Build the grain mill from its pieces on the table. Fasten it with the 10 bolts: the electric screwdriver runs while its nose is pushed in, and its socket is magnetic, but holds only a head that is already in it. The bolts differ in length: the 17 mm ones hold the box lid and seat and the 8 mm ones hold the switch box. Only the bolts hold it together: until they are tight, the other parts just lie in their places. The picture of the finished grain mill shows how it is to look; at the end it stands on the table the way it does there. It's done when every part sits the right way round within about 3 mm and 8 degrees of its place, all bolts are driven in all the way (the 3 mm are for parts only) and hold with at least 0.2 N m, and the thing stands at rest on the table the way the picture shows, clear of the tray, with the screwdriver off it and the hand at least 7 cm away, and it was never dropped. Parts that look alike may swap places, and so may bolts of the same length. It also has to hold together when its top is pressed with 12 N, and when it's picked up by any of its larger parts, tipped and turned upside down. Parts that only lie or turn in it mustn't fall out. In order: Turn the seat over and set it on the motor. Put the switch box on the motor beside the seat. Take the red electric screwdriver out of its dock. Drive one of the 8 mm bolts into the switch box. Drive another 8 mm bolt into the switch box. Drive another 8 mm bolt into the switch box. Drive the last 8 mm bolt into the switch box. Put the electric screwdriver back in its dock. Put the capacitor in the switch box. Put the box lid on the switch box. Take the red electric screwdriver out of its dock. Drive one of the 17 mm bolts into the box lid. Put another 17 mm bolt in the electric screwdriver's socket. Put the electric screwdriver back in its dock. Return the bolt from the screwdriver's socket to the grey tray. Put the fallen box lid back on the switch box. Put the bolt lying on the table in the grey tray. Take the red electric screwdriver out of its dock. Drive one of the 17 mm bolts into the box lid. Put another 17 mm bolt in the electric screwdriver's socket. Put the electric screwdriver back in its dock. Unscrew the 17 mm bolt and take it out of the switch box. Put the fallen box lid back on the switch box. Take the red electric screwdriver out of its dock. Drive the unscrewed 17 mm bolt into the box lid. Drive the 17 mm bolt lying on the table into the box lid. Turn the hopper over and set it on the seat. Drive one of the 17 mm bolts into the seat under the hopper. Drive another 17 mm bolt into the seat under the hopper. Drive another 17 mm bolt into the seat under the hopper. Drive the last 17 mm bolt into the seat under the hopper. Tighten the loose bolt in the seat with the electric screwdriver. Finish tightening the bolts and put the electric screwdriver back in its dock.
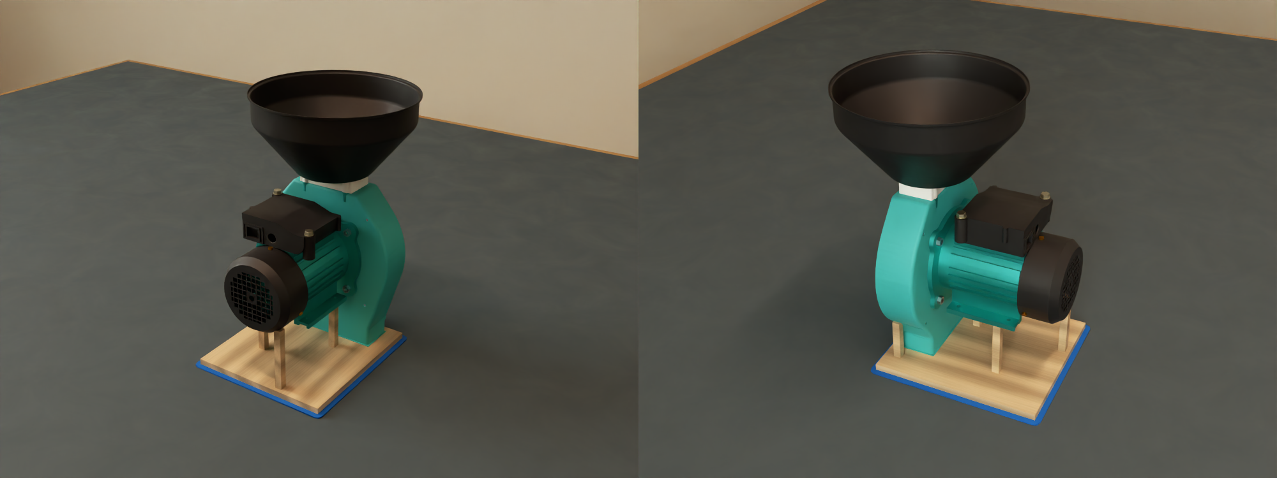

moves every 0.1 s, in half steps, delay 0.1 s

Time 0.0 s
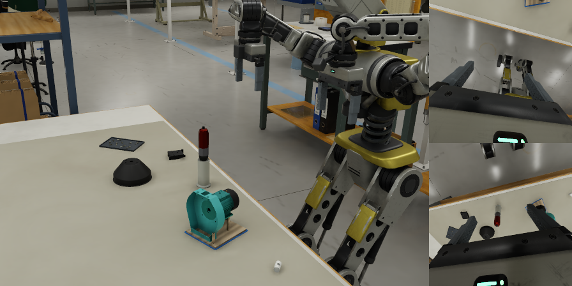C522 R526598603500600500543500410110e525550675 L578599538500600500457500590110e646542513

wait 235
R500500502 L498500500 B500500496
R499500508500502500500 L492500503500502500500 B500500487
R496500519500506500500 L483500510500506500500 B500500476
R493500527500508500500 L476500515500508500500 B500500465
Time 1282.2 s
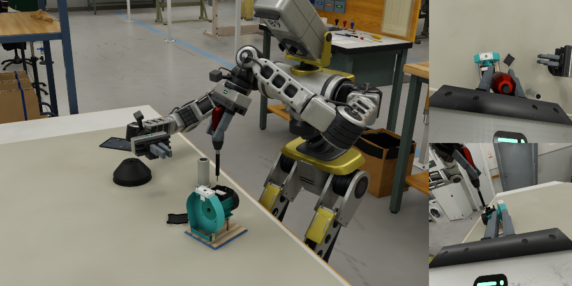C522 R468638563554497416416500446009e474649671 L500615540457587478454500589030e578600518

hold
hold
hold
hold
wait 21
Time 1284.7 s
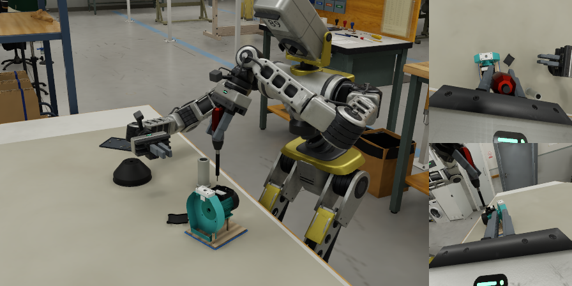C522 R468638563554497416416500446009e474649671 L500615540457587478454500589030e578600518

hold
hold
hold
hold
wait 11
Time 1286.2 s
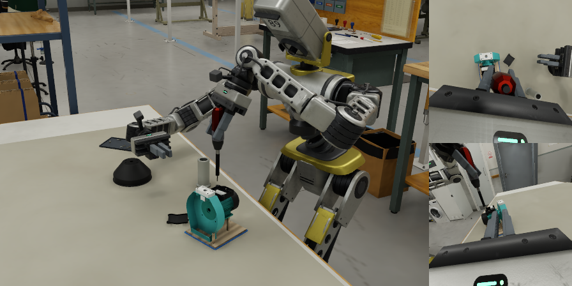C522 R468638563554497416416500446009e474649671 L500615540457587478454500589030e578600518

hold
hold
hold
hold
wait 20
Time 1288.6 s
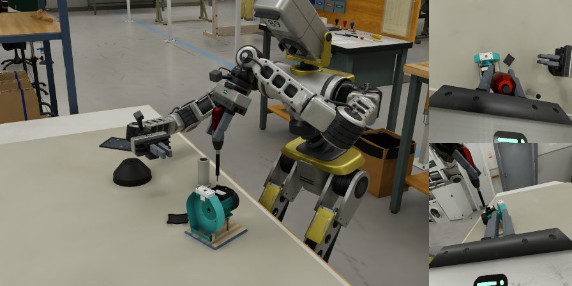C522 R468638563554497416416500446009e474649671 L500615540457587478454500589030e578600518

hold
hold
hold
hold
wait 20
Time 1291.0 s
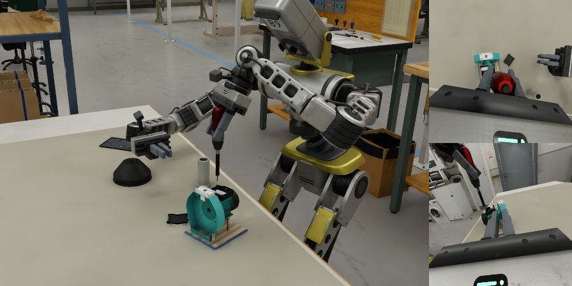C522 R468638563554497416416500446009e474649671 L500615540457587478454500589030e578600518

hold
hold
hold
hold
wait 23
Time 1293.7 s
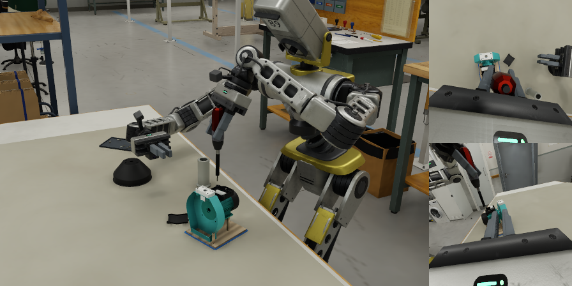C522 R468638563554497416416500446009e474649671 L500615540457587478454500589030e578600518

hold
hold
hold
hold
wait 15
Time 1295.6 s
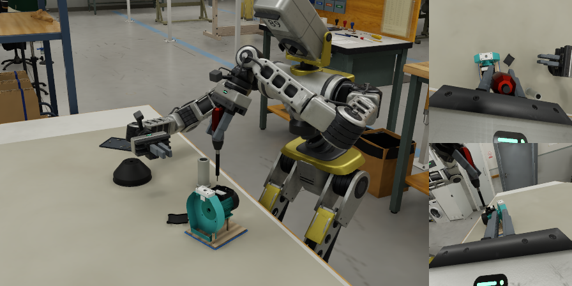C522 R468638563554497416416500446009e474649671 L500615540457587478454500589030e578600518

hold
hold
hold
hold
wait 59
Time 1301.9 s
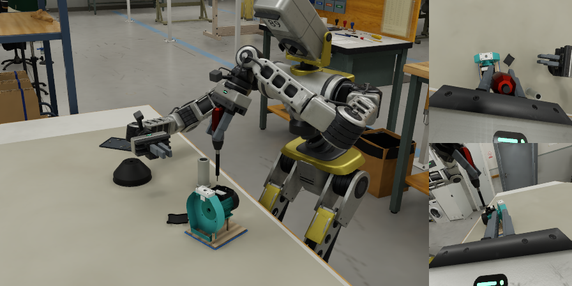C522 R468638563554497416416500446009e474649671 L500615540457587478454500589030e578600518

hold
hold
hold
hold
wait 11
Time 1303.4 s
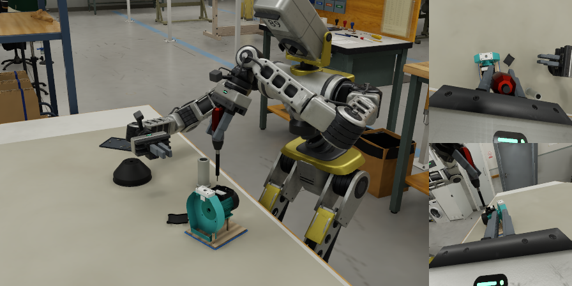C522 R468638563554497416416500446009e474649671 L500615540457587478454500589030e578600518

hold
hold
hold
hold
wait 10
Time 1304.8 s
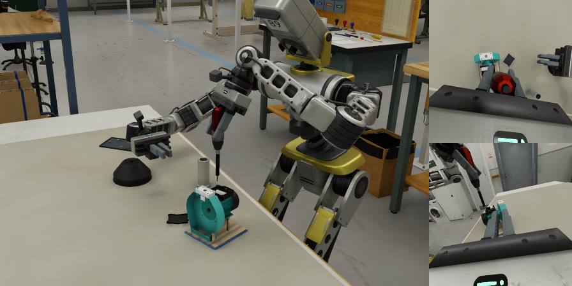C522 R468638563554497416416500446009e474649671 L500615540457587478454500589030e578600518

hold
hold
hold
hold
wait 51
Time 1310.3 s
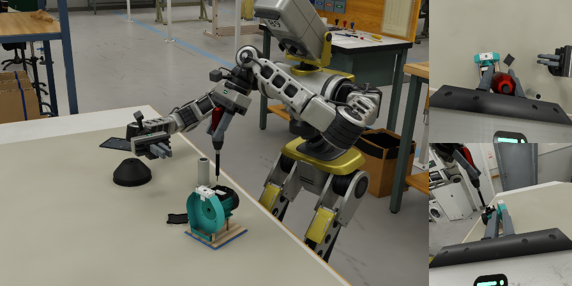C522 R468638563554497416416500446009e474649671 L500615540457587478454500589030e578600518

hold
hold
hold
hold
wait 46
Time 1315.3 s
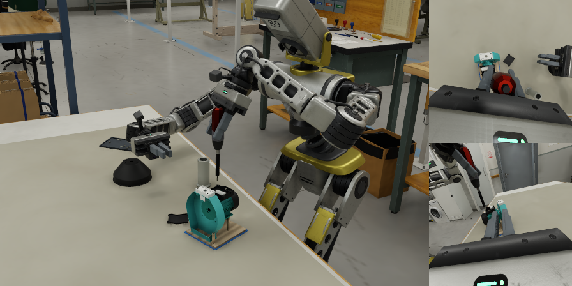C522 R468638563554497416416500446009e474649671 L500615540457587478454500589030e578600518

hold
hold
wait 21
L500496500
L502494496
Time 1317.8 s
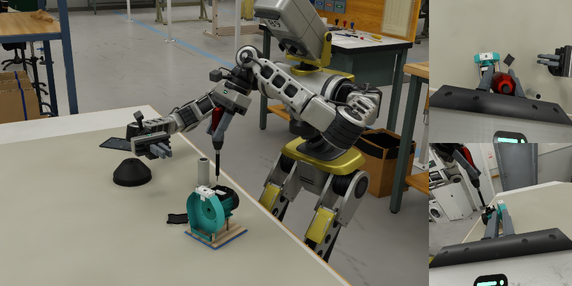C522 R468638563554497416416500446009e474649671 L500614540457587478454500589030e578600518

L503494488
L506494479
L506492469
L509492459
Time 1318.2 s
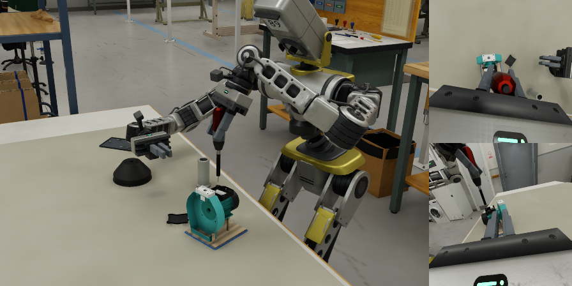C522 R468638563554497416416500446009e474649671 L501613536457587478454500589030e580600517

L511494454e527496489
L511496456
L508500465
L507504473
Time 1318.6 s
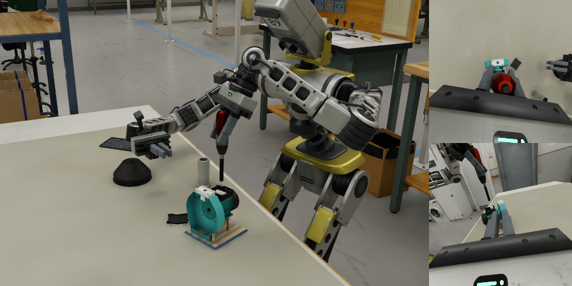C522 R468638563554497416416500446009e475649671 L503613526457587478454500589030e585600515

L504504483
L501502492
L500500498
hold
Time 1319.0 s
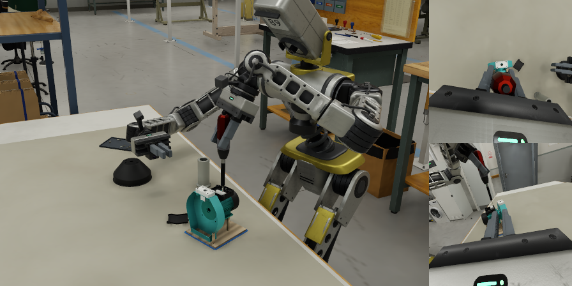C522 R468638563554497416416500446009e475649671 L503614524457587478454500589030e586600515

hold
hold
hold
hold
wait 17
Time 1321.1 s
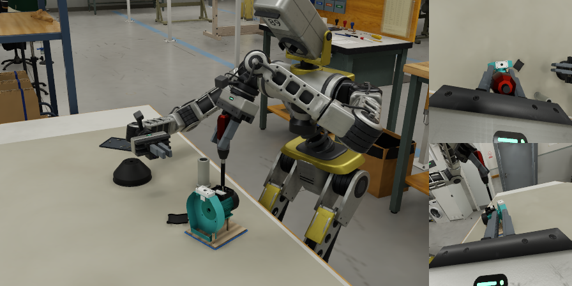C522 R468638563554497416416500446009e475649671 L503614524457587478454500589030e586600515

hold
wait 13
L500500500
L500504500
L502508500
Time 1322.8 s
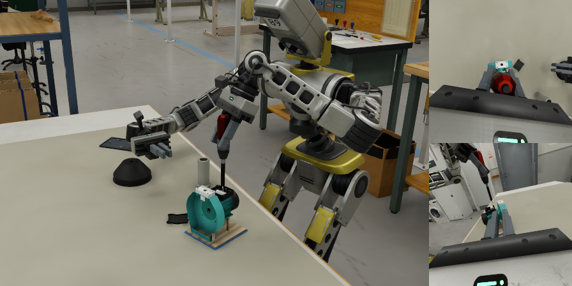C522 R468638563554497416416500446009e475649671 L503614524457587478454500589030e586601515

L502508500
L500508500
L500508500
L500506500
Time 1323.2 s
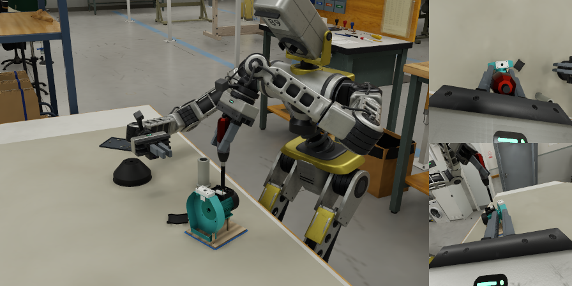C522 R468638563554497416416500446009e475649671 L503616524457587477454500589030e587602515

hold
hold
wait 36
L500500500
L502502500
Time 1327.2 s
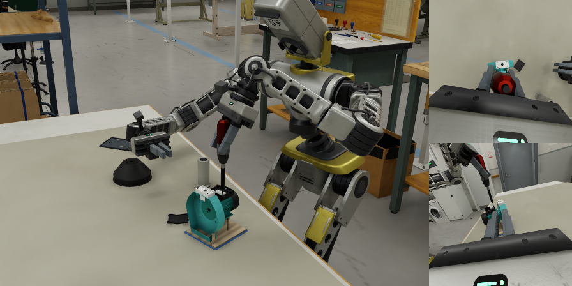C522 R468638563554497416416500446009e475649671 L503617524457587478454500589030e587602514

L502504500
L500506500
L500504502
hold
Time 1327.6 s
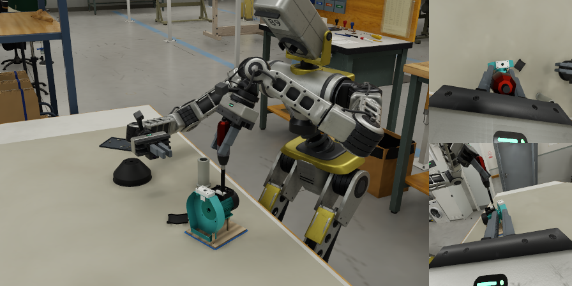C522 R468638563554497416416500446009e475649671 L503618524457587478454500589030e587603514

hold
hold
hold
hold
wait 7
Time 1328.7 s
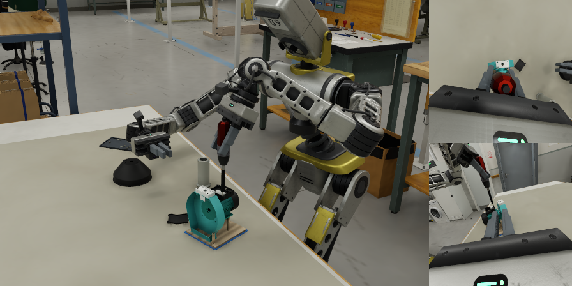C522 R468638563554497416416500446009e475649671 L503618524457587477454501589030e587603514

hold
hold
hold
hold
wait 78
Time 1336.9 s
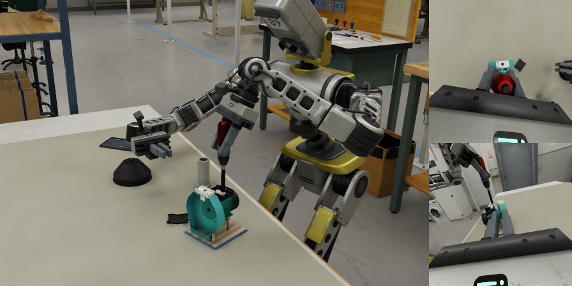C522 R468638563554497416416500446009e475649671 L503618524457587477454501589030e587603514

hold
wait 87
L500500500
L500498500
L500494500
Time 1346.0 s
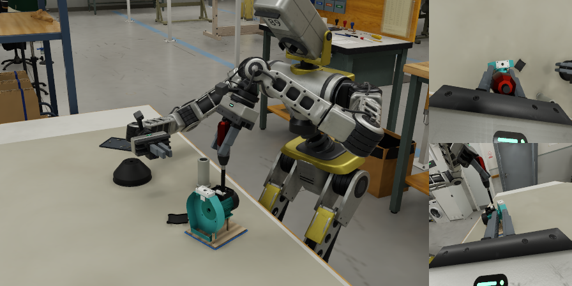C522 R468638563554497416416500446009e475649671 L503618524457587477454501589030e587603514

L500488500
L500480500
L500474500
L500474500
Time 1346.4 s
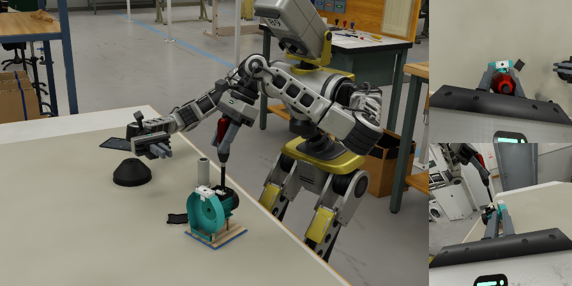C522 R468638563554497416416500446009e475649671 L503615524457587478454500589030e587601515

L500478500
L500484500
L500488500
hold
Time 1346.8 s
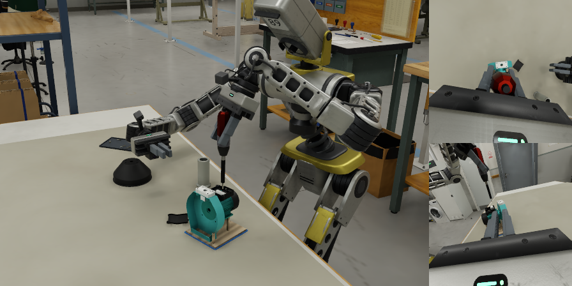C522 R468638563554497416416500446009e475649671 L503611524457587478454500589030e586599515

hold
hold
hold
hold
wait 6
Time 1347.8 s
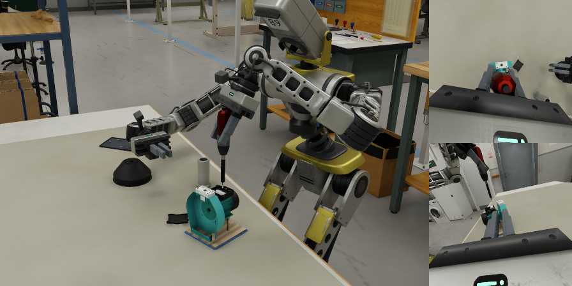C522 R468638563554497416416500446009e475649671 L503611524457587478454500589030e586599515

hold
hold
hold
hold
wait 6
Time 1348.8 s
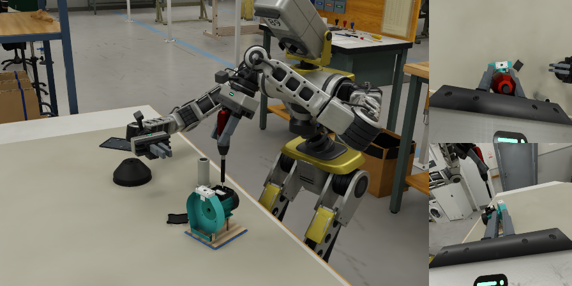C522 R468638563554497416416500446009e475649671 L503611524457587478454500589030e586599515

hold
hold
hold
hold
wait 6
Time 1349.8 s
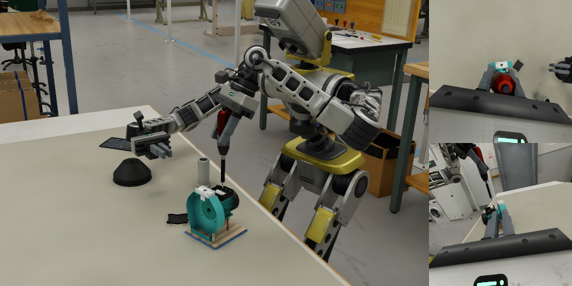C522 R468638563554497416416500446009e475649671 L503611524457587478454500589030e586599515

hold
hold
hold
hold
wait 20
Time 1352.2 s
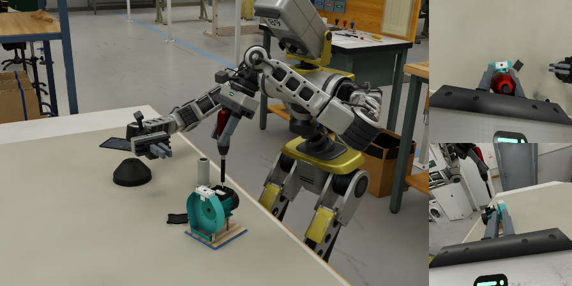C522 R468638563554497416416500446009e475649671 L503611524457587478454500589030e586599515

hold
hold
hold
hold
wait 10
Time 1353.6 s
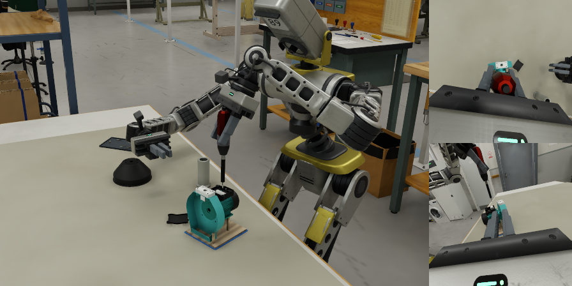C522 R468638563554497416416500446009e475649671 L503611524457587478454500589030e586599515

hold
hold
hold
hold
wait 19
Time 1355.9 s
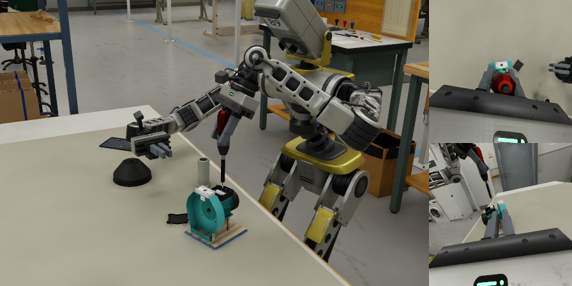C522 R468638563554497416416500446009e475649671 L503611524457587478454500589030e586599515

hold
hold
hold
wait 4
R502500498 L498496504
